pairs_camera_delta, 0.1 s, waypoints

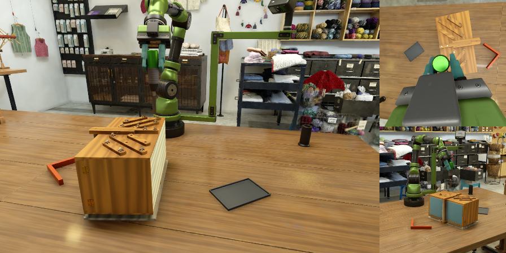R -107 -176 665, -1 96 -27, -100 -1 0, 35. Camera 400, 1 -95 -33

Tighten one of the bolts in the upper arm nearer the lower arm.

position x=+2 y=+8 z=+3 rotation rx=-0.1 ry=+0.0 rz=+0.1 grip=-10
